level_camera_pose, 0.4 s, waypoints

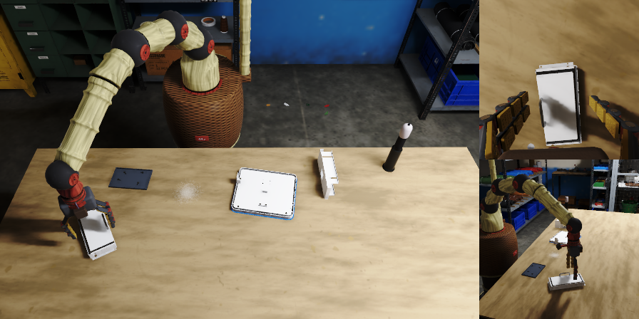R -478 1057 636, 0 100 1, -90 0 -44, 108. Base. Camera 1893, 0 75 66, 100 0 0
R380764409500600501410500456108 B500500500

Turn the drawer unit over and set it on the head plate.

R380765409500600501413500451108
